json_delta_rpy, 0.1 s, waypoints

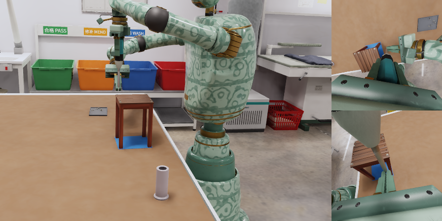R 480 18 214, 1 76 -65, 100 -1 1, 2. L 480 30 374, 0 1 -100, -42 -91 0, 34. Base. Camera 620 1620 588, -21 -94 -28, -98 21 5

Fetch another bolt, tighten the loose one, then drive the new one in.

{"right": {"position": {"x": 0.2, "y": 1.0, "z": 0.8}, "rotation": {"roll": 0.4, "pitch": 0.1, "yaw": -0.1}, "grip": 0.00}, "left": {"position": {"x": 1.1, "y": -0.6, "z": -0.5}, "rotation": {"roll": -0.2, "pitch": 0.3, "yaw": 0.6}, "grip": 0.00}, "base": {"forward": 0.0, "left": 0.1, "turn_left": 0.0}}
